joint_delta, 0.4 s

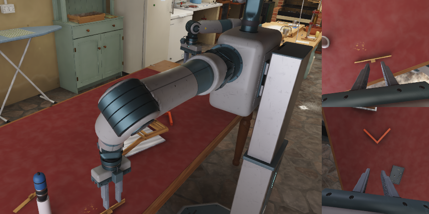R joints 89 69 -90 124 -91 89 -19, 473 -371 1019, 0 0 -100, 96 -28 0, 39. L joints 23 99 -74 128 60 -47 30, 256 526 821, 0 0 -100, -23 -97 0, 40. Torso joints 774. Camera -262 1065 1594, 48 -75 -46, -82 -56 6

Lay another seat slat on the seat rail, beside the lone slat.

L487488481473480526524498
